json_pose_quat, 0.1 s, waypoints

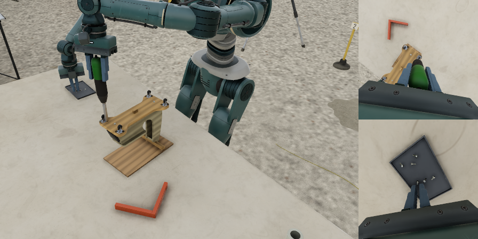R 508 -405 28, 0 0 -100, -95 32 0, 8. L 589 127 352, 12 8 -99, 56 -83 0, 34. Base. Camera 899 927 800, -49 -64 -60, -79 61 0
{"right": {"position": [0.508, -0.405, 0.028], "rotation": [0.002, 0.585, -0.811, -0.001], "gripper": 0.008}, "left": {"position": [0.589, 0.127, 0.352], "rotation": [0.022, -0.953, -0.294, -0.068], "gripper": 0.034}, "base": [0.000, 0.000, 0.000]}

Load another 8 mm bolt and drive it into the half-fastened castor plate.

{"right": {"position": [0.509, -0.404, 0.027], "rotation": [0.002, 0.587, -0.810, -0.002], "gripper": 0.009}, "left": {"position": [0.589, 0.127, 0.346], "rotation": [0.025, -0.953, -0.293, -0.066], "gripper": 0.000}}
